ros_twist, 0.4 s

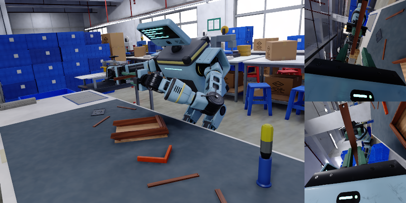R 504 -39 309, -1 100 0, 0 0 -100, 15. L 532 53 310, 0 -100 0, 0 0 -100, 42. Base. Camera 1188 1143 513, -56 -78 -27, -80 60 -8

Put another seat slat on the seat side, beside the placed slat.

right_twist: {linear: {x: 0.000, y: 0.000, z: 0.000}, angular: {x: 0.00, y: 0.00, z: 0.00}}
right_gripper: {position: 0.008}
left_twist: {linear: {x: -0.001, y: -0.016, z: 0.000}, angular: {x: 0.00, y: 0.00, z: 0.00}}
left_gripper: {position: 0.037}
cmd_vel: {linear: {x: 0.000, y: 0.000}, angular: {z: 0.000}}
